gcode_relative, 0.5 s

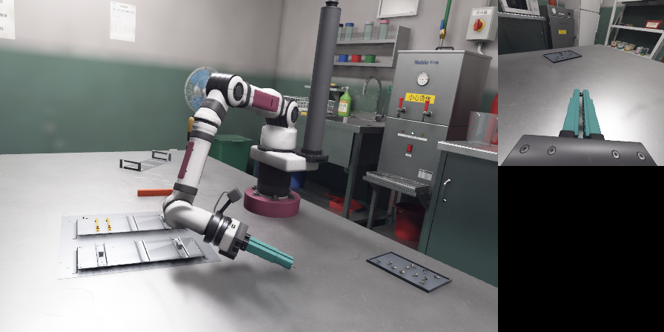R 217 333 24, -71 63 -31, 66 75 0, 5. Camera 711 862 376, -57 -79 -22, -82 56 10

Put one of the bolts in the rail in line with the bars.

G91 G1 X35.8 Y-27.1 Z26.3 A9.6 B-17.9 C9.2 S0.0
